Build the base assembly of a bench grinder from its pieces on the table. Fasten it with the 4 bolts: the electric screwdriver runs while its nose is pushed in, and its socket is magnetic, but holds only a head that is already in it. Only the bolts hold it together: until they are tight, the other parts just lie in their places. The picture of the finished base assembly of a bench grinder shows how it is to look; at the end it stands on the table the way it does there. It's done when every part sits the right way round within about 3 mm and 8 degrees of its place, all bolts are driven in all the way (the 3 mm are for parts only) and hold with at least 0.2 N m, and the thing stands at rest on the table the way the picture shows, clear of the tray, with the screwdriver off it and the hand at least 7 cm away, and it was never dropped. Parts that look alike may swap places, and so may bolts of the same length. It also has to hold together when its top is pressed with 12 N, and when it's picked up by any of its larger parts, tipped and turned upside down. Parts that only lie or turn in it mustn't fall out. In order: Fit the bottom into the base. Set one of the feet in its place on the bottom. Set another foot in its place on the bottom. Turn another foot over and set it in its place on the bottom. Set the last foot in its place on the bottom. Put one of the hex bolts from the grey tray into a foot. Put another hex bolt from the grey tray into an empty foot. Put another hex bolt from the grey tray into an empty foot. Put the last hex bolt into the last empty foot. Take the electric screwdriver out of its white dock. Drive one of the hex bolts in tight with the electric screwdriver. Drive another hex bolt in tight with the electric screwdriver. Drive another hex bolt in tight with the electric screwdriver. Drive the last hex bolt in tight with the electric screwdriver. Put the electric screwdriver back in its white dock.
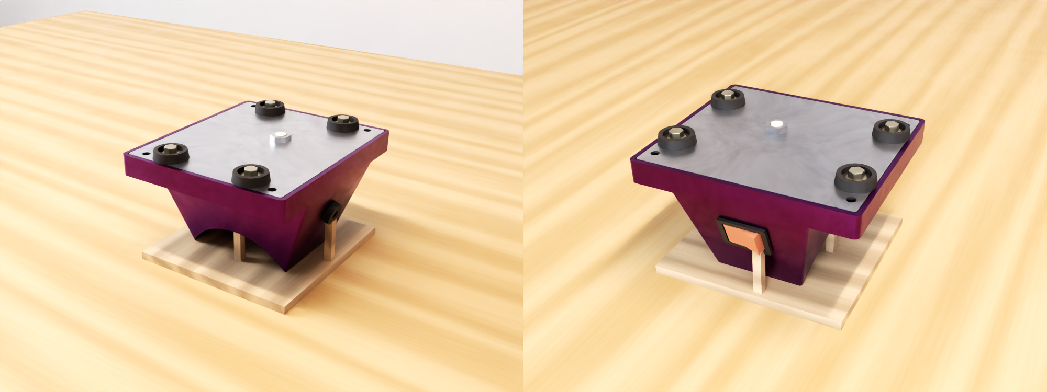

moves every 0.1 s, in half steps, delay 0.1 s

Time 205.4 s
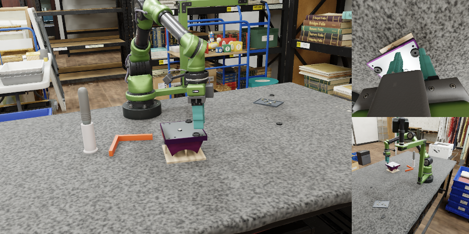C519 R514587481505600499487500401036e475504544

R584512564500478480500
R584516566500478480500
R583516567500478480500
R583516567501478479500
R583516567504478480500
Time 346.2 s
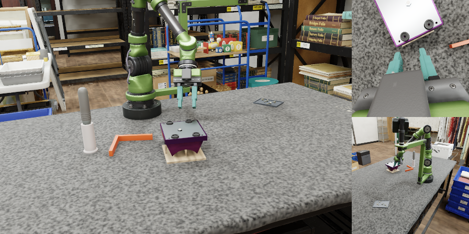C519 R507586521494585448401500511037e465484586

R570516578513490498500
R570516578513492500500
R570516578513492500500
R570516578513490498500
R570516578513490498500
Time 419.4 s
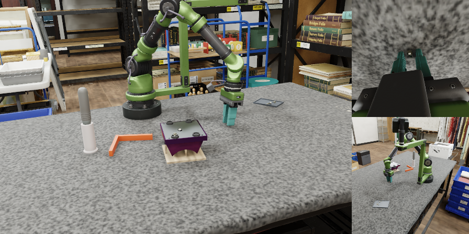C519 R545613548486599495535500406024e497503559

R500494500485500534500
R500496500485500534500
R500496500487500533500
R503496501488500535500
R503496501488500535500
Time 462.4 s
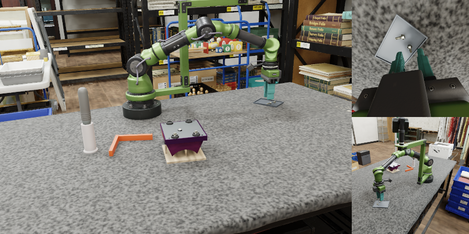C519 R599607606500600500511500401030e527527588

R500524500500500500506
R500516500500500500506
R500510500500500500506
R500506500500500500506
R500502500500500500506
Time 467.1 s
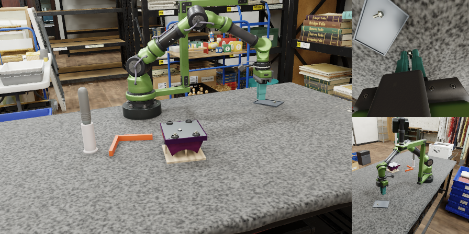C519 R586605595501600500511500401011e517514579

R423502435
R423502435
R423500435
R424500437
R424500437
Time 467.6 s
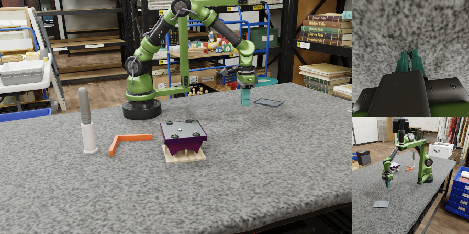C519 R565605577501600501511500401011e502502571

R421500436
R421500436
R424502437
R425504436
R434512445
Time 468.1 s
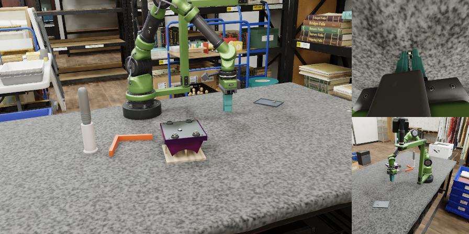C519 R544605560500600501511501401011e488495567

R449522458
R470528474
R487530491
R497524499
R501518502
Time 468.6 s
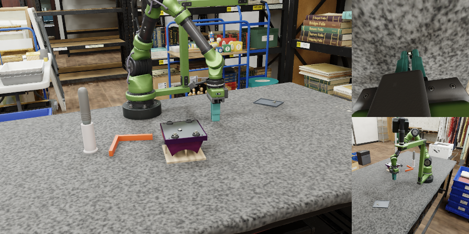C519 R533611551500600501511501401011e484494563

R500512500
R500508500500500500515
R500504500500500500513
hold
hold
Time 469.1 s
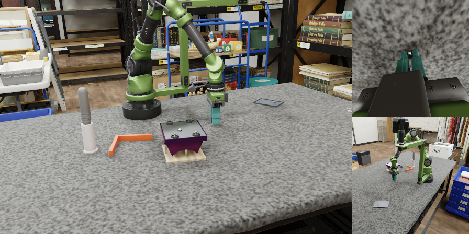C519 R533614551500600500511500401013e485496562

hold
hold
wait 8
Re506498508
hold
R500498500498500510500
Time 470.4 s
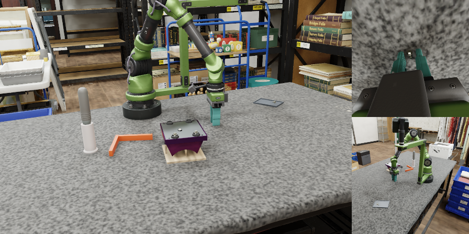C519 R533614551500600500511500401024e486496563

R500494500496500524500
R502492499496500533500
R502490499497500535500
R500492500496500537500
R501496502496500537500
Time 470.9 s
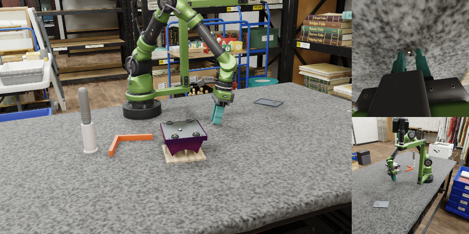C519 R533612551476597498511500401024e494499564

R500498500495500536500
R500496500495500536500
R502496499495500536500
R503498501497500537500
R501498502497500537500
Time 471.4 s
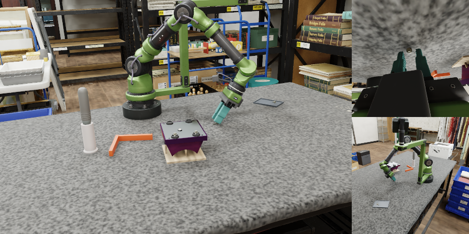C519 R533611551448585494511500401024e508509565

R501498502495500536500
R503498501495500536500
R503498501495500536500
R502498499495500536500
R502500499497500537500
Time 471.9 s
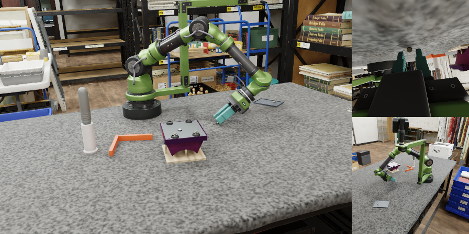C519 R534610551421560491511500401024e521524569

R503500501498500528500
hold
hold
hold
hold
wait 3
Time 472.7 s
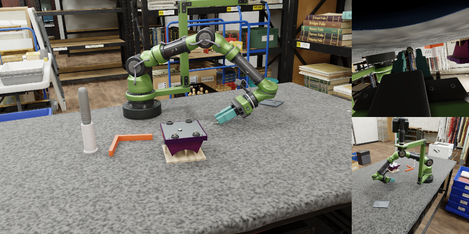C519 R535610551412547490511500401024e527534572

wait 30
R500502500500500500496
R498504501
R498506501500498500500
R500508500500498500496
R500506500
hold
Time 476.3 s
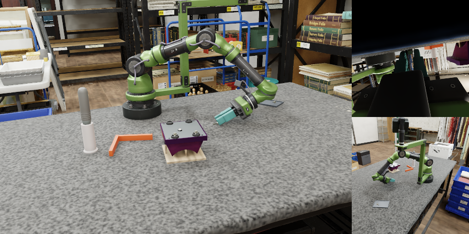C519 R534612551412547489512500401016e527534572

hold
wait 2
Re503502512
R500500500500500500484
hold
hold
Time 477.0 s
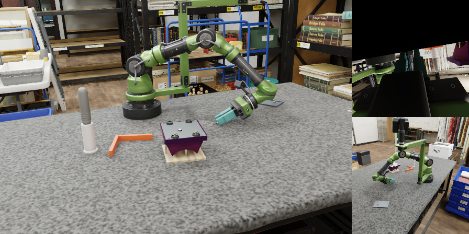C519 R534612551412547489512500401016e528534574

hold
hold
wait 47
R500494500
R500484500
R500470500500502496500
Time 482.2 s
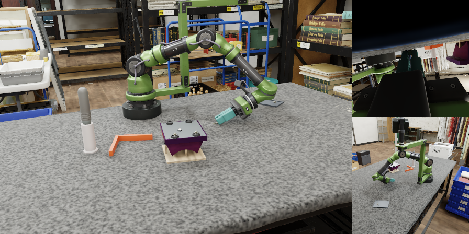C519 R534611551412547489512500401008e527534574

R497460499501506488500
R489452496503510479500
R478448491504512471500
R469448486502514468500
R464450484500516467500
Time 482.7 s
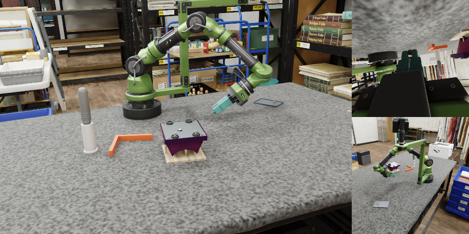C519 R532601550420560495506500400008e519519571

R460452481500516467500
R458456476499514465500
R458462471499514465500
R455468466498514468500
R453476460496514469500
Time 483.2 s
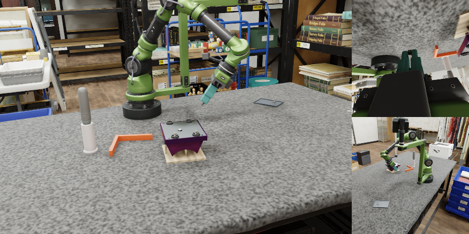C519 R520588543446584505491500400008e496498570

R452484459495514467500
R453492456495514467500
R453496452494514468500
R454500449493514466500
R454500449491514467500
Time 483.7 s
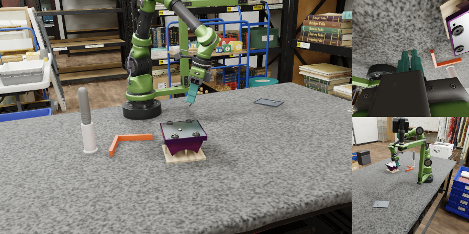C519 R507585531475597506478500402008e477488574

R455500446492514469500
R456500445490514469500
R457500443489516468500
R460500439487516468500
R464498442488514470500
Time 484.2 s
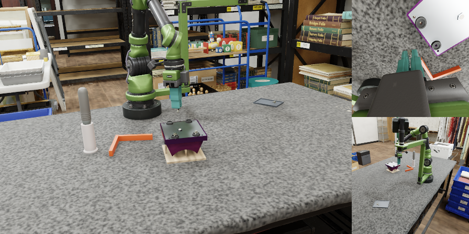C519 R495585517506600499464501407008e466486577

R471498447488512475500
R477498456490510478500
R484498470493506486500
R490498483496502491500
R496500491
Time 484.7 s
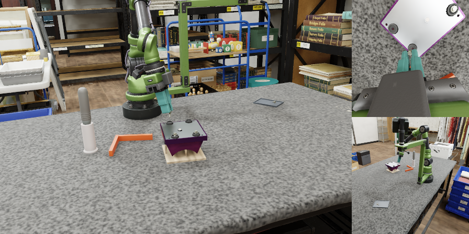C519 R489584505524596489457501410008e463486575

hold
hold
hold
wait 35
R500504500
R501516502498502501500
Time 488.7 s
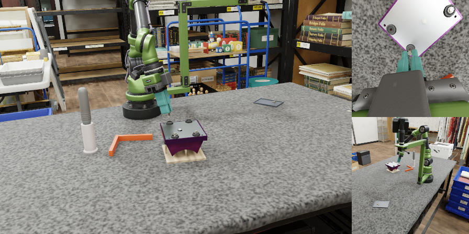C519 R488585505525596489457501410008e462486575

R499524503
R499522503501500502500
R500516500
R502510499
R500506500
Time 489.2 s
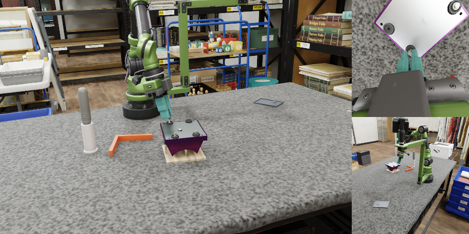C519 R488589505524596488456500410008e463486572

hold
R500502500
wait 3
R500502500
R500506500
R500508500
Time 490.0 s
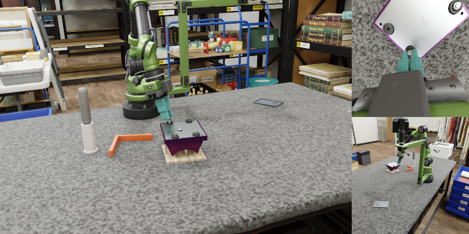C519 R488590505524596488456500410008e463487572

R500508500
R500508500
R500506500
R500504500
R501504502500500500500
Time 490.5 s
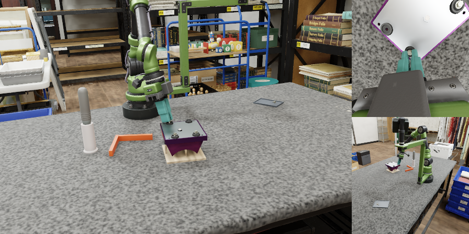C519 R488592505524596488456500410008e464487570

hold
hold
hold
Re493500494
hold
R500502500
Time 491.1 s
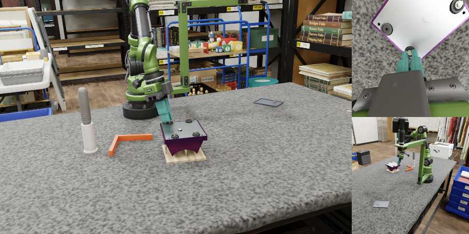C519 R488592505524596488456500410008e463487570

R500500500500500500514
R500500500500500500510
hold
hold
hold
hold
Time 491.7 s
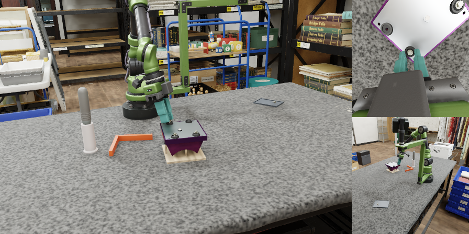C519 R488592505524596488456500410018e463487570

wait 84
R500494500
R500482500
R507470506500502500516
R518462516501506502500
R538470533502512504500
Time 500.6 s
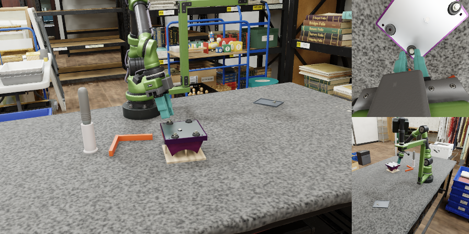C519 R489587506524596488455500411018e462486573

R558490552503516505500
R572506563504516505500
R575512566504516503500
R576514568504518503500
R576514568504518503500
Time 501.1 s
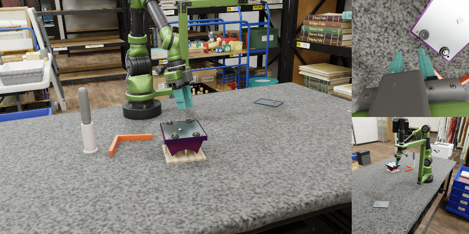C519 R506586520518597487443500418034e463484581

R576516568504518503500
R576516568504518505500
R576516568504518505500
R576514568504518503500
R576514568504518503500
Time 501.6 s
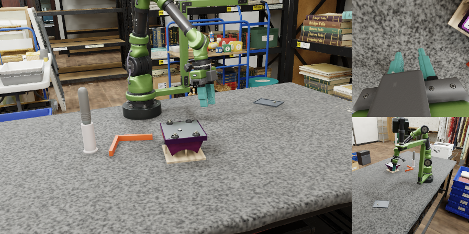C519 R527591539512598487430499428034e469485581

R576516568504518503500
R576516568505518502500
R576516568505518502500
R576514568505518502500
R576514568503516501500
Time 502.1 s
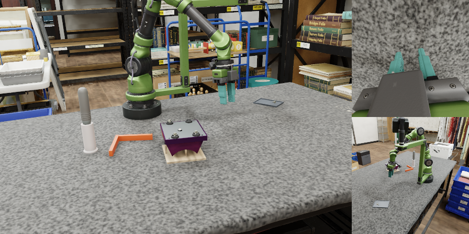C519 R547595557507599489420499441034e483489580

R576516568503516501500
R576516568505518502500
R576514568505518502500
R576514568505516502500
R576516568504516500500
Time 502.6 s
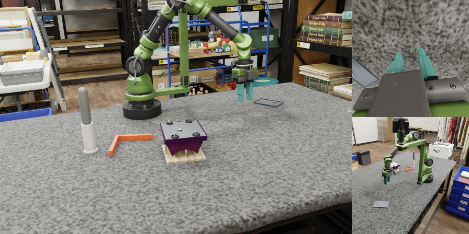C519 R568599575503600492411499454034e500497582

R576516568504518500500
R578516567504518500500
R578516567505516502500
R576516568506516499500
R576514568506516499500
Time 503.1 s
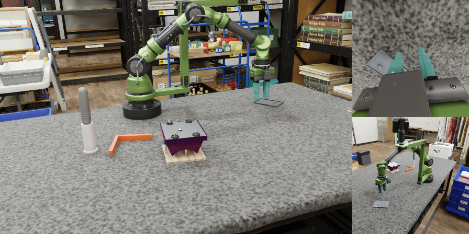C519 R589603594500600496405499469034e517511588

R572514563504516500500
R564512556504514500500
R552510544504510498500
R537506527502508499500
R522502514
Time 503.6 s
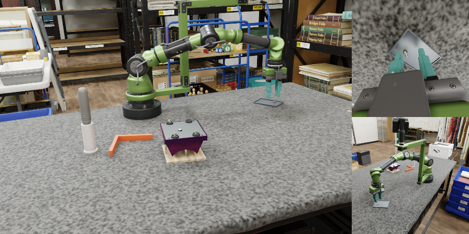C519 R605606609499600499402499481034e530535590

R509502505501502497500
R503500501
hold
hold
Re502508495
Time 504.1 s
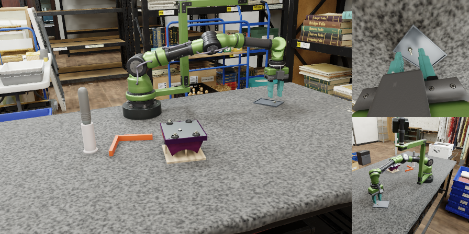C519 R607606610500600500402500483034e532541589

hold
hold
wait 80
R500502500500500500496
R500506500500496500500
R500512500500494500500
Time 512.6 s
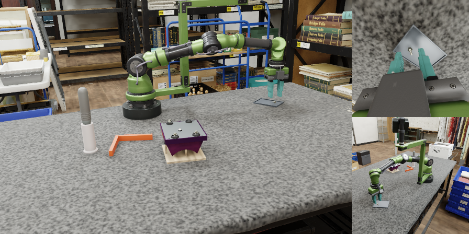C519 R607607610500600500402500483034e532541589

R502520499500492500496
R502528499500492500500
R501526502500496500496
R498520501
R500512500500500500496
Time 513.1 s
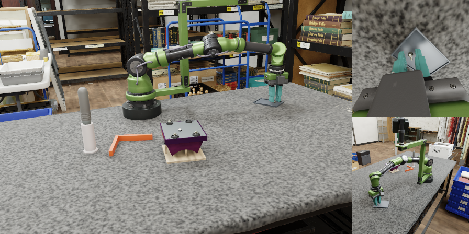C519 R607612610500600500403500477022e533544589

R502508499
R500504500500500500496
hold
R500498500500500500496
hold
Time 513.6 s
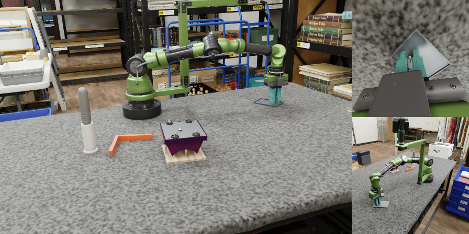C519 R607614610500600500403500477011e533545589

R500500500500500500497
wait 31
R500490500
R500478500
R494466492
R482460480
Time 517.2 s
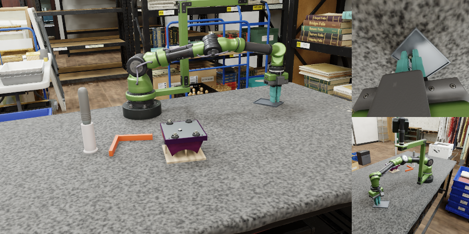C519 R607612610500600500403500477011e533544589

R464468457
R445484440
R435496429
R433500428
R433502428
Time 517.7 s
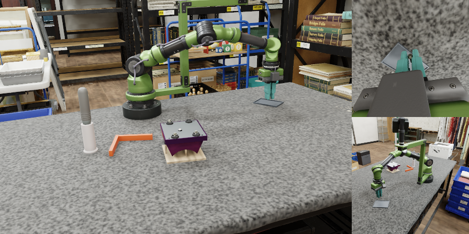C519 R596605597500600500403500477011e525528573

R433502428
R435500427
R435500427
R435502427
R435504427
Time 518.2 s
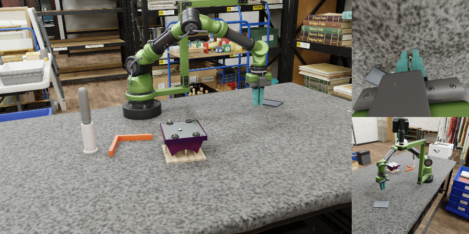C519 R578606578501600500403500477011e510517557

R444512438
R455524452
R474530473
R490528489
R499522498
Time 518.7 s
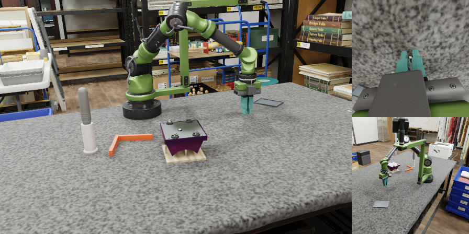C519 R565610563500600500403500477011e500513550

R501516502
R501512502
R500510500500500500513
hold
hold
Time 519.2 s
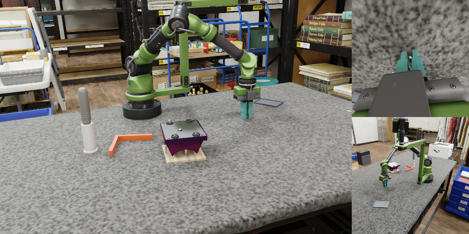C519 R565615563500600500403500477011e502515549

hold
hold
hold
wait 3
Re523456582
hold
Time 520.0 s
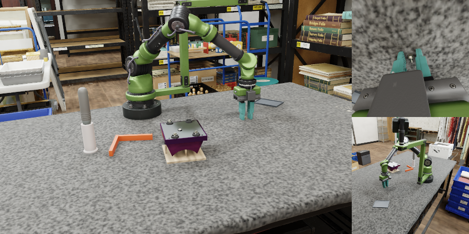C519 R565615563500600500403500477024e502515549

R503496501512500501500
R500494500525500506500
R499492503533500509500
R499492503536500510500
R499494503537500509500
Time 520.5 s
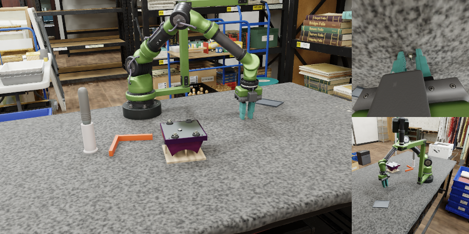C519 R565614564496599515403500477024e503513553

R501494502537500507500
R501496502535500508500
R498496501535500508500
R498496501535500508500
R500496500536500510500
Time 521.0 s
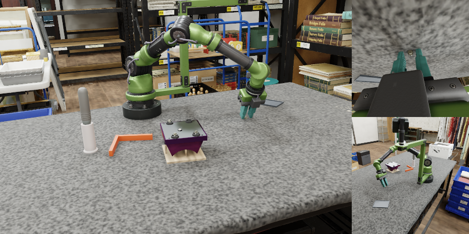C519 R565612564489588547403500477024e504524543

R500498500536500510500
R500498500535500508500
R502498499535500508500
R501496497535500508500
R499496498535500508500
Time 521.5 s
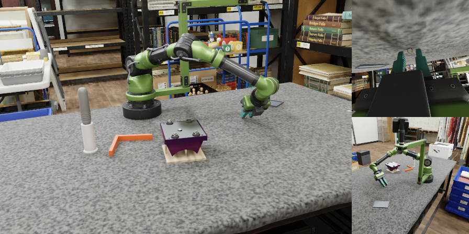C519 R565611564482567572403500477024e507539537

R499496498535500508500
R502498499523500507500
hold
hold
R498500501500500500500
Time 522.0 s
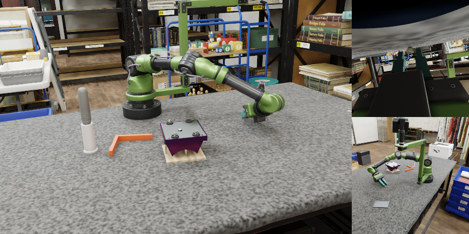C519 R565610563479547586403500477024e510552537

hold
Re514486516
Re515486517
Re515486517
Re515486517
hold
R502500499
